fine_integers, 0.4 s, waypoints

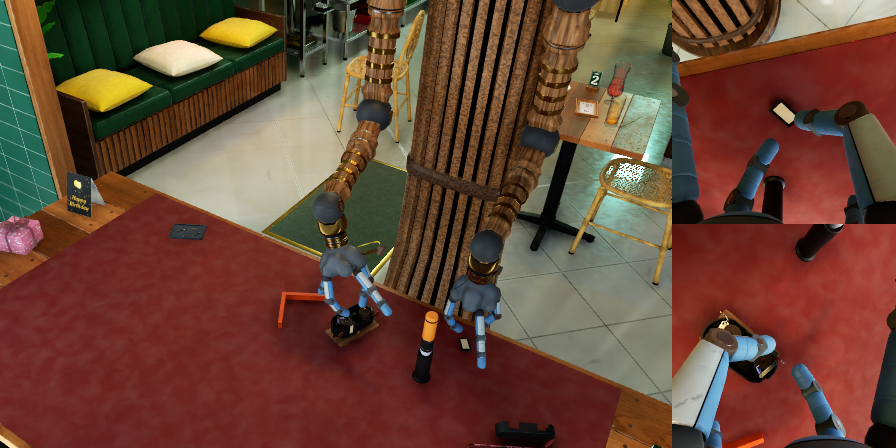R 557 -34 134, 14 40 -90, 94 -34 -1, 36, tips 0 -28 179, 146 0 158, 0 28 178, -146 0 158. L 398 242 72, 0 0 -100, -56 83 0, 34, tips 0 31 177, 144 0 160, 0 -23 177, -145 0 159. Base. Camera 1633 504 1267, -71 -40 -58, -51 86 4
55722,-3396,13411,-23260,-16257,-5129,3613,0,-2799,17858,14555,-12,15791,19,2774,17850,-14590,-20,15756,39837,24215,7170,9139,-30051,-28,3415,0,3080,17732,14352,21,15989,37,-2295,17676,-14493,18,15853,0,0,0

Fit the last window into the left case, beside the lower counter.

55721,-3391,13413,-23265,-16250,-5132,3620,0,-2767,17877,14587,-13,15762,19,2786,17847,-14580,-21,15766,39812,24237,6466,9133,-30070,-20,0,0,1485,17053,13118,22,16949,34,-370,16621,-13204,18,16851,-15,-19,-3
